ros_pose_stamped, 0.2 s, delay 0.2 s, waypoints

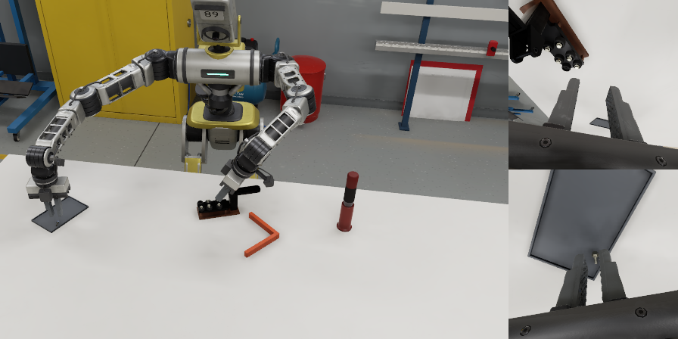R 552 -471 44, 0 0 -100, -11 99 0, 15. L 560 50 148, -19 -46 -87, 93 -37 0, 32. Base. Camera 1684 150 1055, -81 -1 -59, -3 100 2
right_pose: {position: {x: 0.5521, y: -0.4707, z: 0.0436}, orientation: {x: -0.053, y: 0.999, z: 0.000, w: 0.000}}
right_gripper: {position: 0.0152}
left_pose: {position: {x: 0.5597, y: 0.0499, z: 0.1478}, orientation: {x: 0.801, y: 0.540, z: -0.214, w: 0.145}}
left_gripper: {position: 0.0318}
base: {forward: 0.0000, left: 0.0000, turn_left: 0.000}

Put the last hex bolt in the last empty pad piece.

right_pose: {position: {x: 0.5530, y: -0.4712, z: 0.0249}, orientation: {x: -0.054, y: 0.999, z: 0.003, w: -0.002}}
right_gripper: {position: 0.0156}
left_pose: {position: {x: 0.5595, y: 0.0496, z: 0.1472}, orientation: {x: 0.804, y: 0.535, z: -0.214, w: 0.144}}
